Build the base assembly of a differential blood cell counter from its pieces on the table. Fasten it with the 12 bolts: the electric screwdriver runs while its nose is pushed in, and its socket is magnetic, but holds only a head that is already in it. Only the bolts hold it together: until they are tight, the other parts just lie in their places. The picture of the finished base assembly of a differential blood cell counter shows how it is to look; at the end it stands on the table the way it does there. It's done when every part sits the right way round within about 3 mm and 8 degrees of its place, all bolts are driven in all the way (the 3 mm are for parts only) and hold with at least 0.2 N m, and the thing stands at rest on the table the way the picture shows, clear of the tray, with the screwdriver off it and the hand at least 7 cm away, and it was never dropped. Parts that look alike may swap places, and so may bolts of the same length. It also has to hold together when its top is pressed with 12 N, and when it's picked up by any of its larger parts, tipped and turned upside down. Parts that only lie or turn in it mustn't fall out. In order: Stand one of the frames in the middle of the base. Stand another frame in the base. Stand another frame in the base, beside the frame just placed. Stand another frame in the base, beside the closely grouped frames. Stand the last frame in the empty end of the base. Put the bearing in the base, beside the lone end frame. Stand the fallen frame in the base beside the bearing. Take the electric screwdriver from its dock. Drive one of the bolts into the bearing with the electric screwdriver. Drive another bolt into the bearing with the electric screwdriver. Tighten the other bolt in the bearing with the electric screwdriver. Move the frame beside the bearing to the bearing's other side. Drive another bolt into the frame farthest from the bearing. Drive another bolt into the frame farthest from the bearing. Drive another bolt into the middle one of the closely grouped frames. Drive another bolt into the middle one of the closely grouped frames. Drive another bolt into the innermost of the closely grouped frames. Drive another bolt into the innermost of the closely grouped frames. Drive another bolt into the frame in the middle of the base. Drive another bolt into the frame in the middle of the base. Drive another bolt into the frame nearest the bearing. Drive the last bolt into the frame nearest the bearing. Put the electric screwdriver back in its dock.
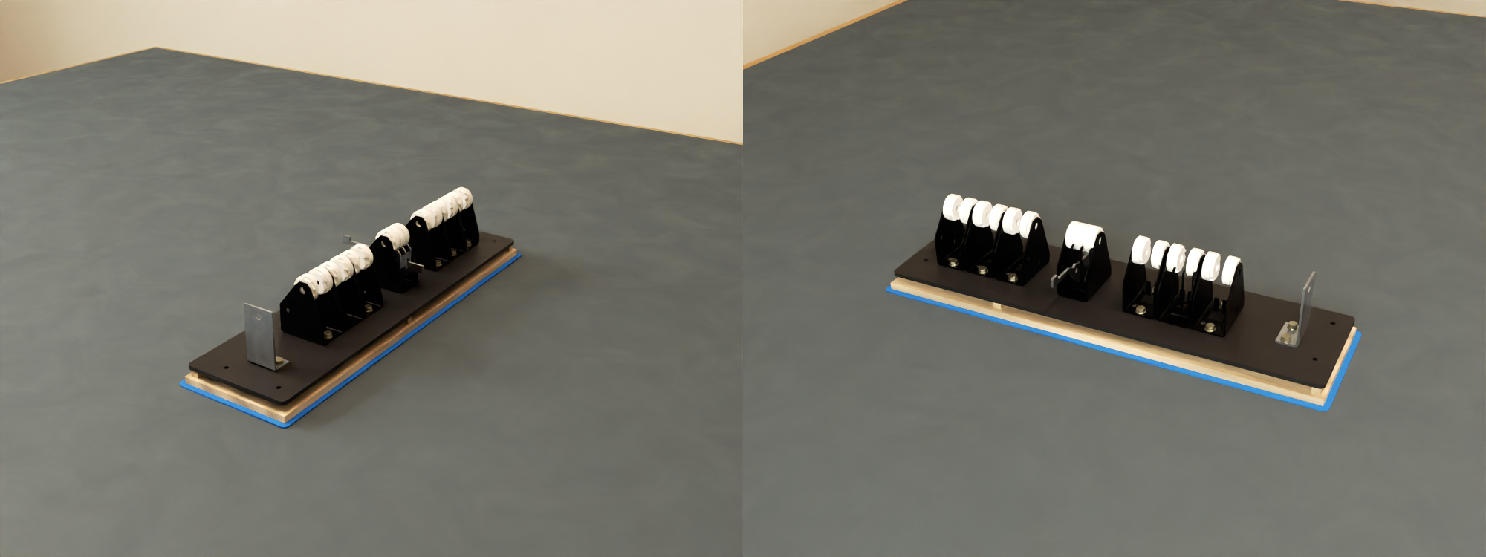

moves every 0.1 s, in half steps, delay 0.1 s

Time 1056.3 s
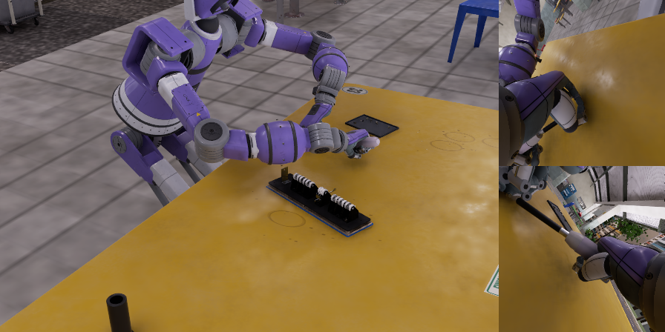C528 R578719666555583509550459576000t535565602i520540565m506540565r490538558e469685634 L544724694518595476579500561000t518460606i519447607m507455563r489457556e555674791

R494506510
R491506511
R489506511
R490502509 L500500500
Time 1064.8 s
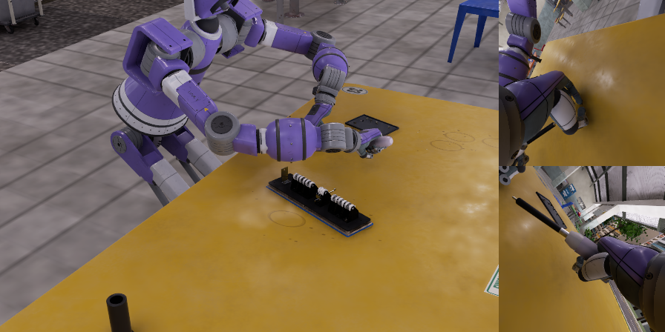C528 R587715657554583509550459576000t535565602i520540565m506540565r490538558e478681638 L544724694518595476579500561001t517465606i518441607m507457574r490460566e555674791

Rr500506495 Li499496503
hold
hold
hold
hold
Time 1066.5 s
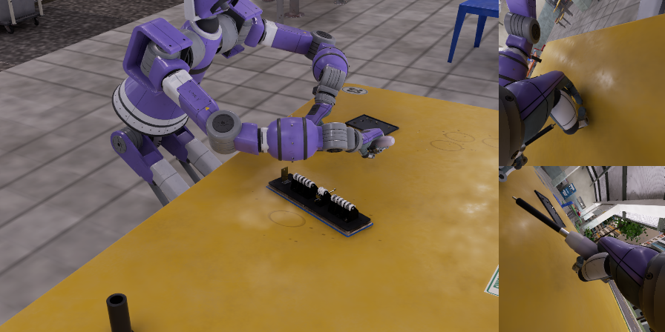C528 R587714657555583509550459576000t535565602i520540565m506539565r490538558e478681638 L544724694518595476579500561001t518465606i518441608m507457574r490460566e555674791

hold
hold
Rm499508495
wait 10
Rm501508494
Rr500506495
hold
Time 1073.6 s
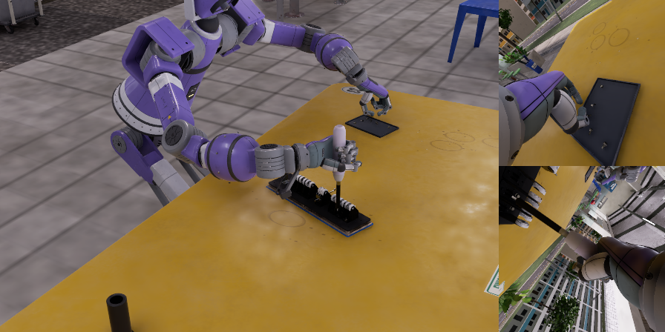C528 R562677582592501462538500592000t535565602i520540565m505539565r490538558e453681623 L598718739500600499400500492001t518465606i518441608m507457574r490460566e548672809

hold
Ri501507494
hold
hold
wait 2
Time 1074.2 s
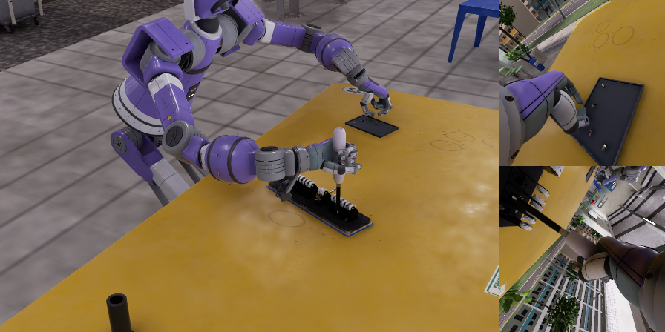C528 R562677582592502462538500592000t535565602i521540565m505539565r490538558e453681624 L598718739500600499400500491001t518465606i518441608m507457574r490460566e548672809

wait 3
Rm500508494
hold
Ri501506493
hold
Rr500507496
hold
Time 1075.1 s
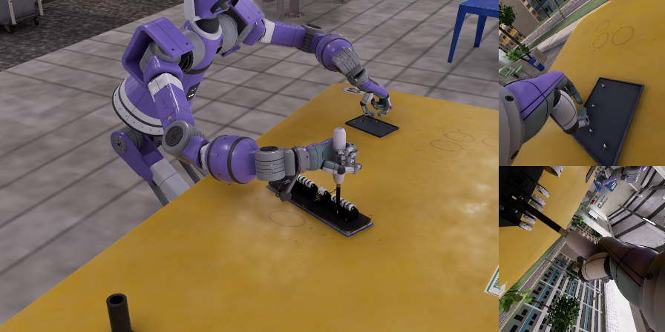C528 R562677582592502462538500592000t535565602i521540565m505539565r490538558e453681623 L598718739500600499400500491001t518465606i518441608m507457574r490460566e548672809

hold
hold
Ri500506493
hold
hold
Rr499506495
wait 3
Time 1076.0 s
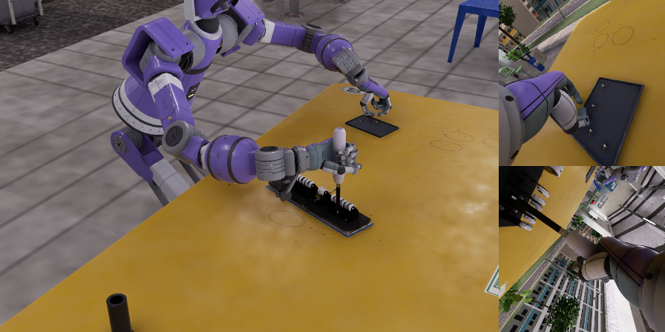C528 R562677582592502462538500592000t535565602i520540565m506540565r490538558e453681624 L598718739500600499400500491001t518465606i518441608m507457574r490460566e548672809

Rm501508495
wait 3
Rm500508494
hold
Rm499508494
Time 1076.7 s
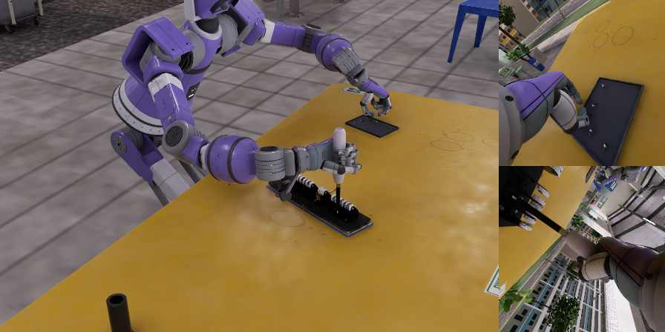C528 R562677582592502462538500592000t535565602i520540565m506540565r490538558e453681624 L598718739500600499400500491001t518465606i518441608m507457574r490460566e548672809

hold
L500502494502498499500t500501500
L502506485501494498500
L502510477501492496500t500502500i500499500
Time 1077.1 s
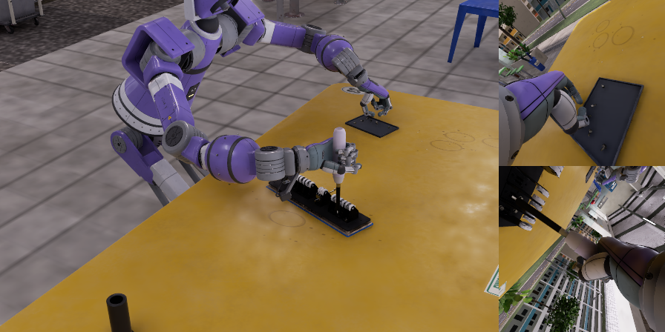C528 R562677582592502462538500592000t535565602i520540565m505540565r490538558e453681624 L598719737501600500401501489002t518466606i518441608m507457574r490460566e549673807

L501514475501492496500
L500516479501492496500
L499516488
L499514496
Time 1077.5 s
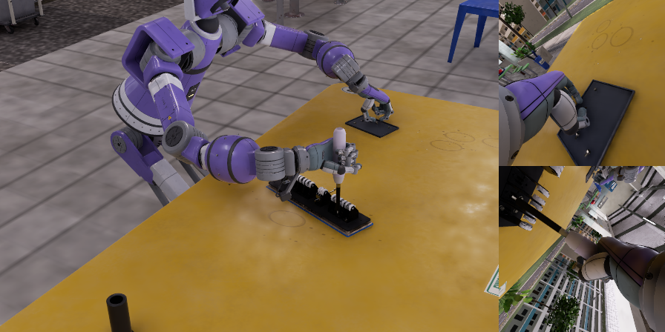C528 R562677582592502461539500592000t535565602i520540565m505540565r490538558e453681623 L598722733504600501401504484004t518467606i518440608m507456574r490460566e550677802

L500512500
L500510500
hold
R500500500
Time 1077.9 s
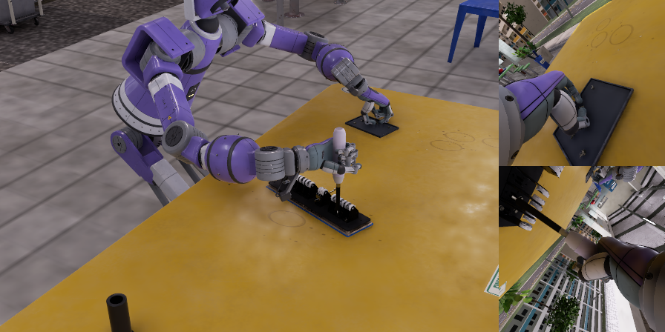C528 R561677582592502462538500592000t535565602i520540565m505540565r490538558e453681623 L598723733504600500401504484004t518467606i518440607m507456574r490460566e550677802

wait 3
Li500499500
hold
Lt500499500i500501500
Lt500496499i500503499m500500498r500500498
Lt500495498i500505498m500500497r500500497
Li501504498m500500497
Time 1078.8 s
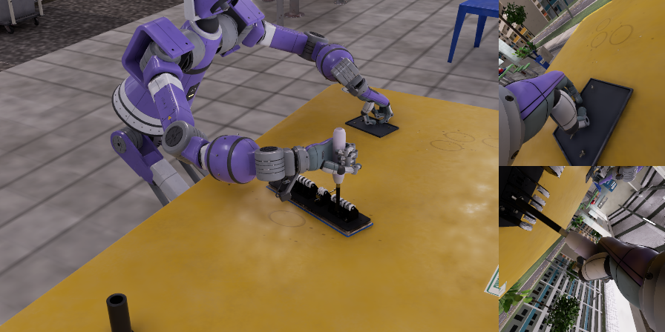C528 R561677582592502462538500592000t535565602i520540565m505540565r490538558e453681624 L598723733504600500401504484000t518464605i518442607m507456572r490460565e550677802

Lm500500497r500500497
L500500500500500500500i500502500m500500497r500500497
Lt500499500m500500497r500500497
Ri501507494 Li500502500m500500497r500500497
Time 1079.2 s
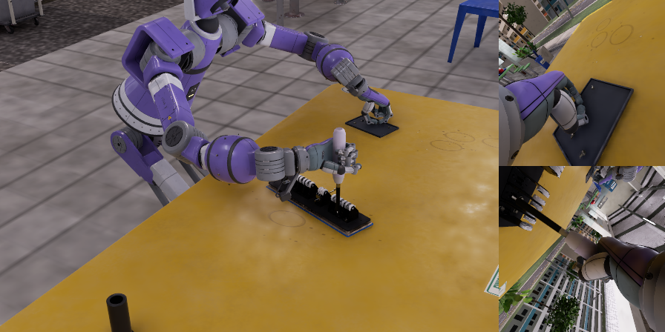C528 R562677582592502462538500592000t535565602i520540565m505540565r490538558e453681624 L598723733504600501401504484000t518461604i519444606m507456569r490460561e550677802

Lt500498500i500502500m500500497r500499497
Li500502500m500500497
Lt499503502i499497502m499500500r499500500
Lt500504502i499496502m500500506r500502507
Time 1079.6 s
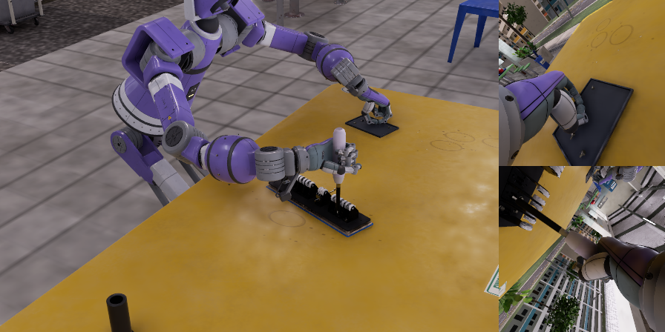C528 R561677582592502462538500592000t535565602i520540565m505540565r490538558e453681624 L598723733504600500401504484000t517462605i519445607m506456566r490459559e550677802

Li499495502m500500506
Ri501506493 Lt500501501i499496502r500500506
L501502502m500500502
L499504502501500502500t500499500m500500503
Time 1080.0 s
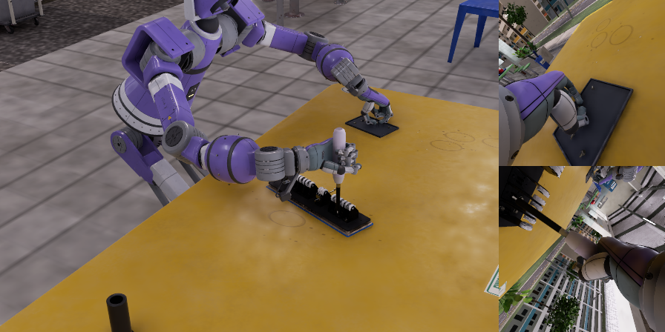C528 R561677582592502462538500592000t535565602i521540565m505540565r490538558e453681624 L598723733504600500401504484000t518464607i518441608m507457572r490460566e550677802

Lt500498499i500501499
Rm501508494 Lt501496498i501504498m499500500r500500498
Lt500495498i501505498m500500497r500500497
Li501505498r500500497
L500500500500500500500t500498499m500500497r500500497
